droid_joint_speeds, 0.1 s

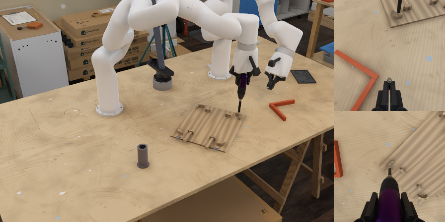R joints 31 29 25 86 -12 68 71, 441 135 199, -1 1 -100, -23 -97 -1, 35. L joints 3 -5 -24 150 46 50 -131, 409 353 96, 15 -56 -82, -97 -26 1, 2. Camera 1516 -924 983, -71 45 -54, 53 85 0

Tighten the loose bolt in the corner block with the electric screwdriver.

[0.00, 0.01, 0.00, 0.03, -0.01, -0.04, 0.00, 0.99, 0.00, 0.00, 0.00, 0.00, 0.00, 0.00, 0.00, 1.00]
